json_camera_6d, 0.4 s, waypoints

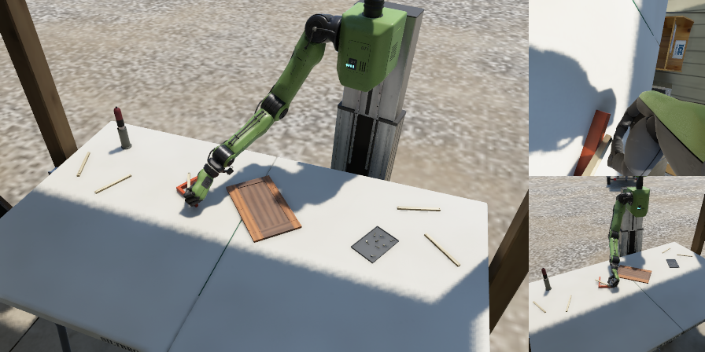R -302 85 1695, -81 36 47, -1 78 -62, 0, tips 18 39 106, 20 51 108, 6 43 69, -10 41 60. Base. Camera 1197, -1 -76 -65
{"arm": {"position": [-0.302, 0.085, 1.695], "rotation": [0.588, 0.510, 0.628, -0.011, 0.781, -0.624], "gripper": 0.000, "thumb": [0.018, 0.039, 0.106], "index": [0.020, 0.051, 0.108], "middle": [0.006, 0.043, 0.069], "ring": [-0.010, 0.041, 0.060]}, "base": [0.000, 0.000, 0.000]}

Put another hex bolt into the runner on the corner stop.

{"arm": {"position": [-0.303, 0.086, 1.696], "rotation": [0.589, 0.509, 0.628, -0.009, 0.781, -0.625], "gripper": 0.000, "thumb": [0.018, 0.041, 0.105], "index": [0.020, 0.049, 0.107], "middle": [0.006, 0.043, 0.069], "ring": [-0.010, 0.041, 0.061]}, "base": [0.000, 0.000, 0.000]}
